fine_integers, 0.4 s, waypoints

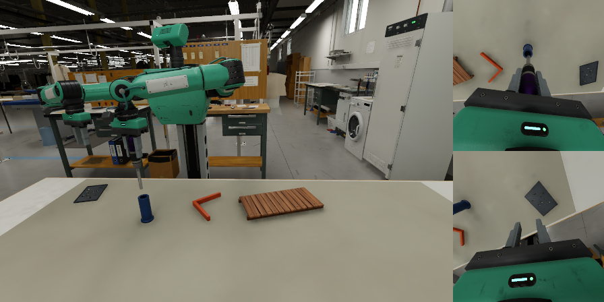R 504 -301 267, 0 0 -100, -34 -94 -1, 32. L 649 -4 267, 0 0 -100, -26 -97 0, 29. Base. Camera 1320 382 515, -94 -10 -33, -9 100 -4
50448,-30084,26710,-30907,5365,-47,3246,64853,-438,26750,31119,-4073,27,2943,0,0,0

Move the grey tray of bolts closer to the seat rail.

50472,-30052,26721,-30920,5368,-51,3303,64885,-347,28246,31124,-4069,15,32,0,-8,-2
